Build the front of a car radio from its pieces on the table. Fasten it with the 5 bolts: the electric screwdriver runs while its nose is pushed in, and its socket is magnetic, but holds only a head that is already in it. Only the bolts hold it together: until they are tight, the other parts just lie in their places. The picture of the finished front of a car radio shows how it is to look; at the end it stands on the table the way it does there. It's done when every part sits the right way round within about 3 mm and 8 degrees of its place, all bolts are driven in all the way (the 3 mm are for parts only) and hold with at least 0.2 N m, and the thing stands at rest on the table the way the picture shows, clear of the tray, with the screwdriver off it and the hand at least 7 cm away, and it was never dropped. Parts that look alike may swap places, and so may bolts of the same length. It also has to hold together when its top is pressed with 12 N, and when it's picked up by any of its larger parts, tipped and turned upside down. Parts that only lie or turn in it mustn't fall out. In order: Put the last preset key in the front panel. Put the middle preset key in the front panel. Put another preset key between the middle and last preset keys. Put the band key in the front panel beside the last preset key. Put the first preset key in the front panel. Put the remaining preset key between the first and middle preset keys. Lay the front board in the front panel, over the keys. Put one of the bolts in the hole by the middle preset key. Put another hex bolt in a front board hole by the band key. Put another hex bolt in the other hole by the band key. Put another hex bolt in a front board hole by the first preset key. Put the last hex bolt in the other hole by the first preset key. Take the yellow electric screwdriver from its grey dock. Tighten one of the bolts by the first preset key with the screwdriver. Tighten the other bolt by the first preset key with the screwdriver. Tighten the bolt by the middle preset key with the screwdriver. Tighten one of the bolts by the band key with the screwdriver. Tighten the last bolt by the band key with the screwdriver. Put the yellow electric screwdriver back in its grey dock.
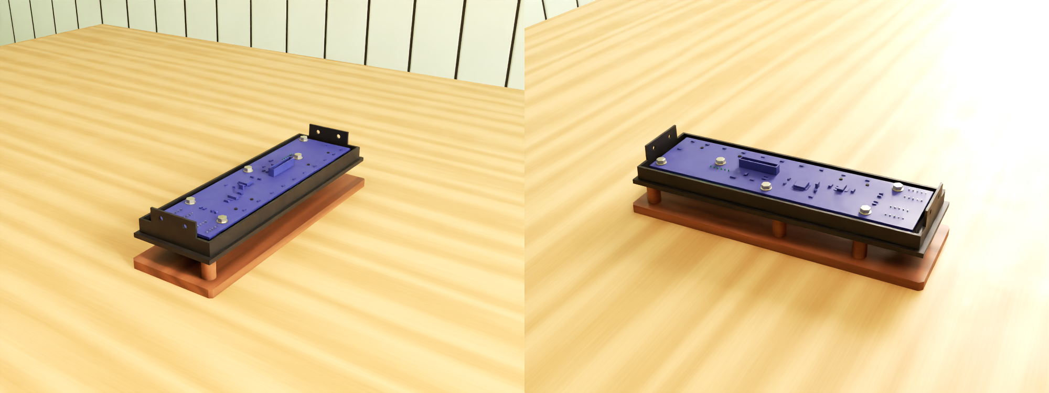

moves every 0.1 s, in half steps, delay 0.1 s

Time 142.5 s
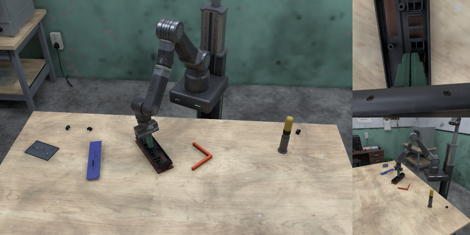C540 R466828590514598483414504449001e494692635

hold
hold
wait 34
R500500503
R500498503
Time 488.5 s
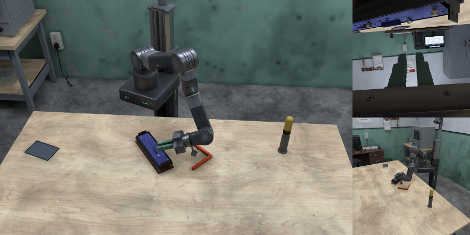C540 R476812575404528500500500400014e509725627

hold
R498498501
hold
hold
B498506500
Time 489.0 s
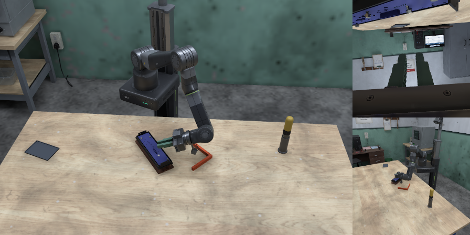C540 R476810575404528500500500400014e509724628

B493518500
B488531500
B483542500
B480550500
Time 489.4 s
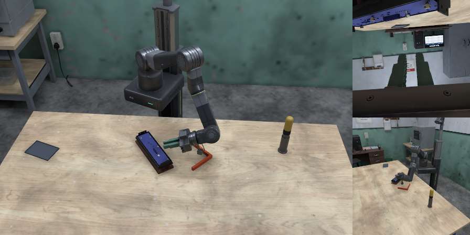C540 R486810573404528500500500400014e516724627

B479555500
B479555500
B479552500
B481547500
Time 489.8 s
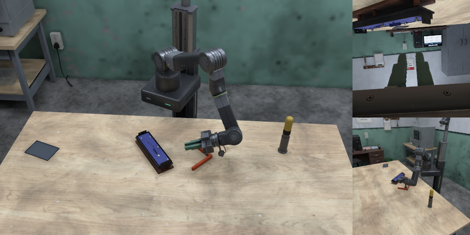C540 R512811570404528500500500400014e541724624

B485538500
B490526500
B495512500
hold
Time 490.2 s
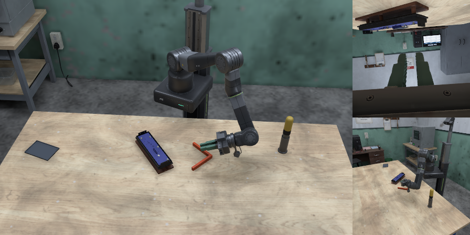C540 R527810569404528500500500400014e559724623

hold
hold
hold
hold
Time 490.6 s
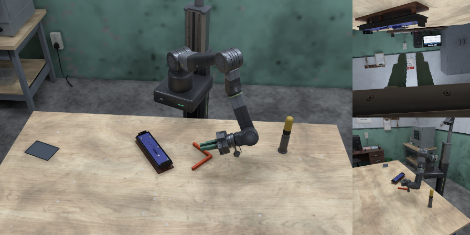C540 R527810569404528500500500400014e559724622

hold
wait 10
R500498503500500500504
R508492504498500497500
R522484506497500492505
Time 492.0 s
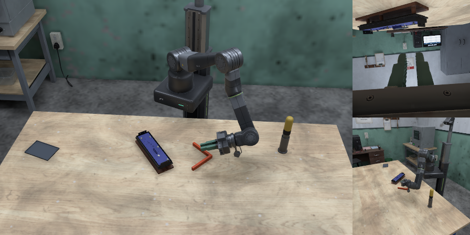C540 R527810569404529500500500400014e560724622

R543474511496500485500
R564464515494498479509
R579454519492498473500
R586448521493498470504
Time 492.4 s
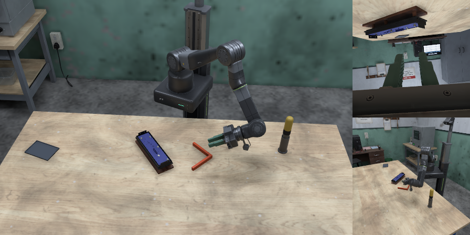C540 R538804571408540498501496400023e562717628

R587450523493500468500
R588456521495500466504
R590460520497498465500
R592460519495498464505
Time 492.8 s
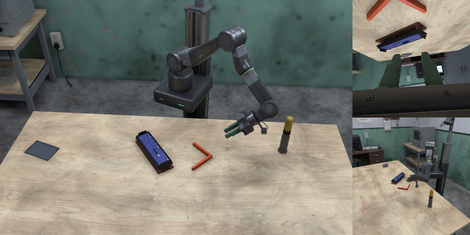C540 R558794576421561495500492400031e564706640

R592460519498498464500
R594460522498498464504
R596464521500498463500
R596466521501496464504
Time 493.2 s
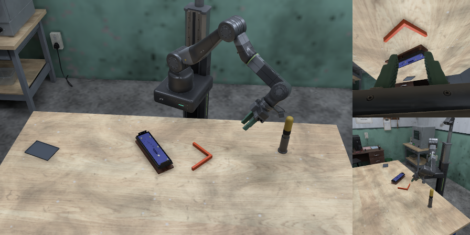C540 R579786580440580492499490401040e564698649

R598472521504496465500
R600476520504496465504
R599480519504496465500
R597480520507496465504
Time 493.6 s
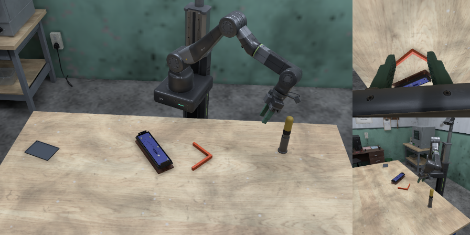C540 R601780584463593493500492400048e565695654

R597482520507496465500
R597486520508496467504
R596492521509496468500
R590498520508496471500
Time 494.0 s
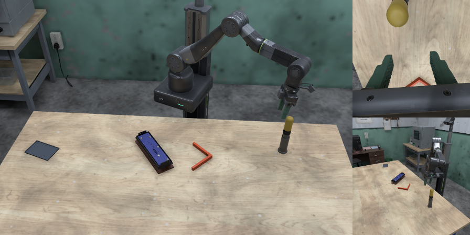C540 R623777589488599497502497400055e568696656

R560510513506496481500
R525522504503498490500
R504518499
hold
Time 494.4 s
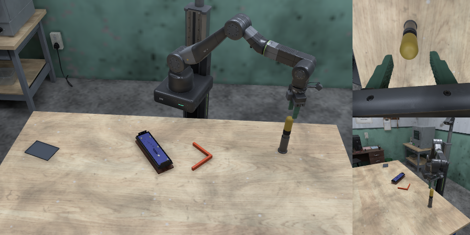C540 R634779591499600501504501400055e571699656

hold
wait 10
R497500502
R496506505
R495514506
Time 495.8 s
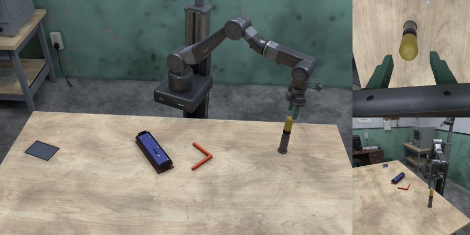C540 R634780591500600500504500400055e571699656

R493526508
R495534506499502498500
R496544505
R497548502
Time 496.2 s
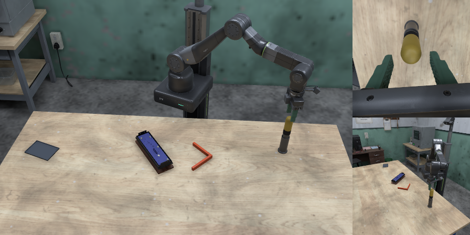C540 R633785592500600500503500400055e571699656

R497550500
R496550498
R496548501
R497540502
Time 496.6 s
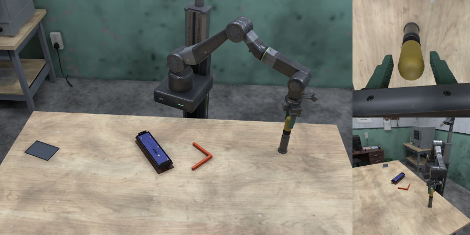C540 R633796592500600500503500400055e574703654

R497528502
R498516501
R497506500
hold
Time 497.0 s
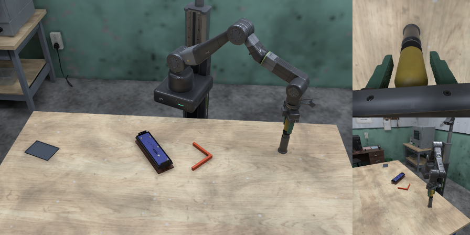C540 R633803592500600500503500400055e575705653

R498498501
R498498501500500500460
R498498501500500500460
R498498501500500500460
hold
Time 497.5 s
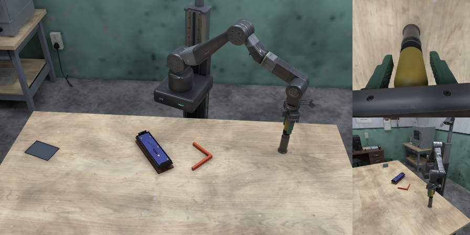C540 R632804592500600500503500400055e575705653

hold
R498500501500500500464
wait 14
R498498501
R498490501
R500476503
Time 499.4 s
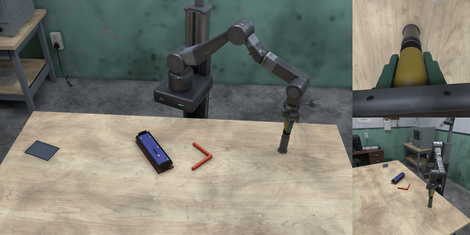C540 R633803592500600500503500400036e575705653

R500450503
R498432501
R496426501
R493426500
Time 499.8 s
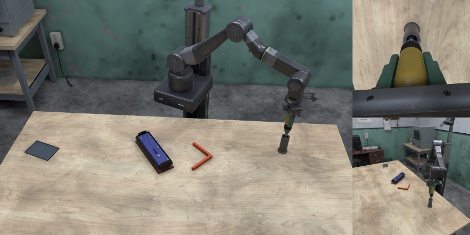C540 R633793593500600500503500400036e573702655

R482432499500498500500
R468440497501496502500
R450452493
R429460488502498506500
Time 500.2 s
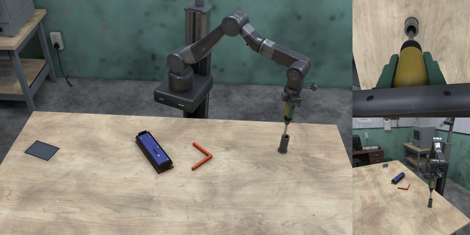C540 R628779592500600501505501400036e568696657

R416472485502496503500
R402482483504494502500
R397488482504496502500
R395490483502496503500
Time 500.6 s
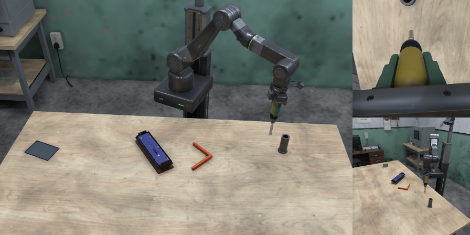C540 R609775588498600503508503400036e558688657

R395492483
R394494484503498500500
R395494483
R394492482
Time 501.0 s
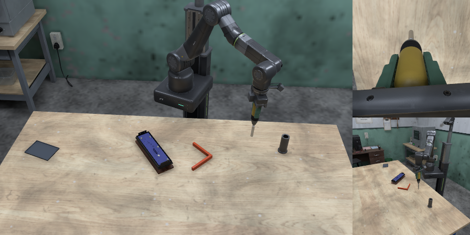C540 R586774584497600505510505401036e546682657

R392494483
R390496482500500500500
R390498482
R393500480
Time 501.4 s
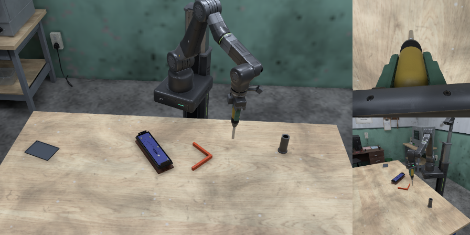C540 R563774580498600505510505401036e535678657

R394504482500502500500
R395506483500504497500
R395506483
R396504485497502500500
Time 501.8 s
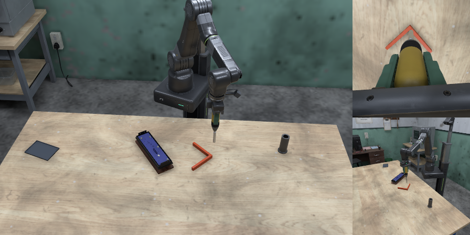C540 R540775575500600505508505400036e526676655

R396506488497504500500
R397506489497504500500
R397510489
R397514489497502500500
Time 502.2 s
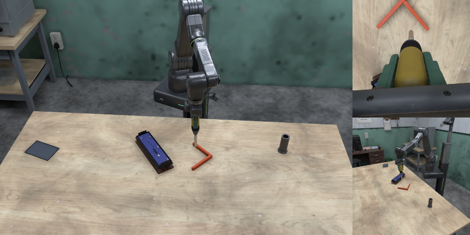C540 R517778572500600503506503400036e517676653

R398516484497504500500
R402516483497504500500
R420520487497502500500
R444522495496502501500
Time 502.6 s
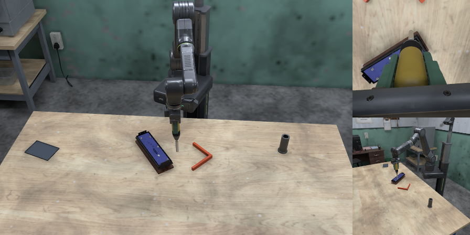C540 R496782568501600502504502400036e508678648

R472520499
R493516500
hold
hold
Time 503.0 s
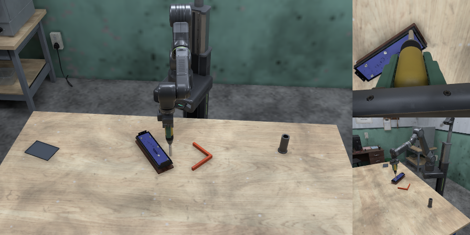C540 R490787567501600500503500400036e505679645

R500496503
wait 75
R497498502
R491502502
R488504501
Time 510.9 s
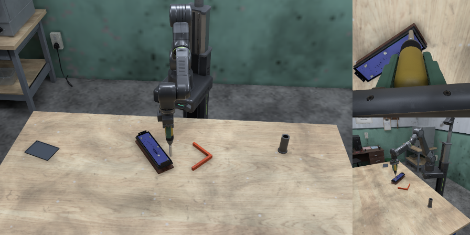C540 R490787567501600500503500400036e505680645

R488504501
R490502503
R490502503
R491502502
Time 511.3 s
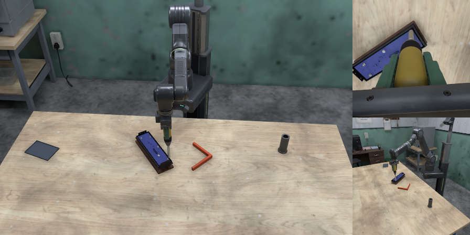C540 R488789567501600500503500400036e504680644

R491504502
R491506502
R495506504
R500504503
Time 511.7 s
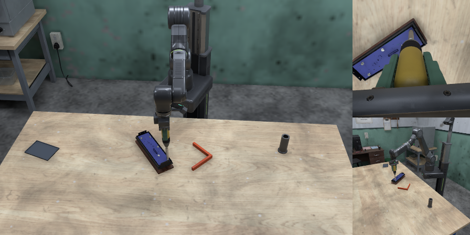C540 R486791567501600500503500400036e504681642

R500502503
R500502503
hold
R500504503
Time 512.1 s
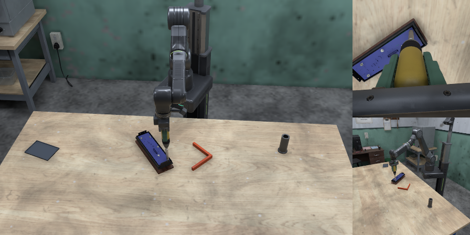C540 R486792567501600500503500400036e503681642

hold
R500506503
R501506502
R504506502500500503500
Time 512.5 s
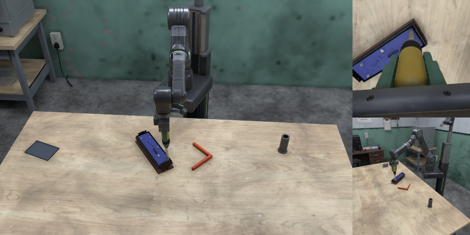C540 R486792567501600500503500400036e503682642

R504508502
R504508502498500504500
R502506503500500503500
R501504502
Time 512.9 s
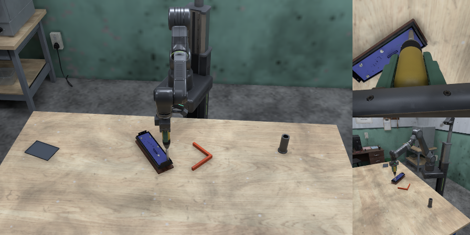C540 R487793567499600500503500400036e504682641

hold
hold
R500504503
R500506503
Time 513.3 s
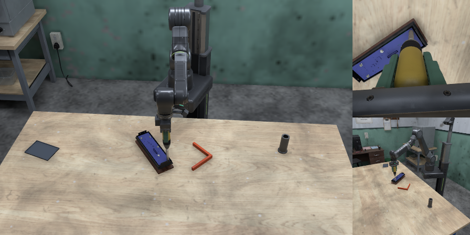C540 R487793567499600500503500400036e504682641

hold
hold
R500506503
hold
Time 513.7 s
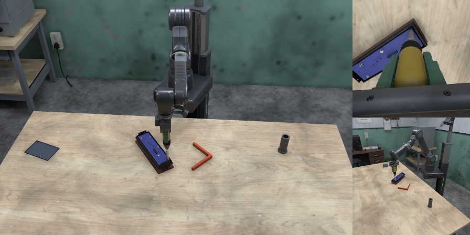C540 R487794567499600500503500400036e504682641

hold
R498506501
hold
hold
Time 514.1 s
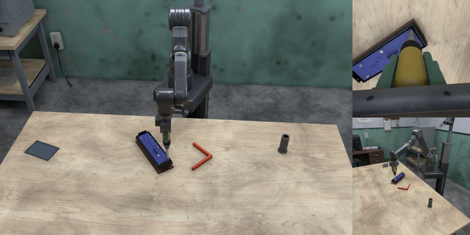C540 R487794567499600500503500400036e504682641

hold
R500506503
hold
R500506503
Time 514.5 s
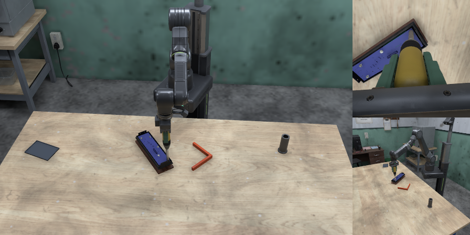C540 R487794567499600500503500400036e504682641

hold
R500506503
hold
R500506503
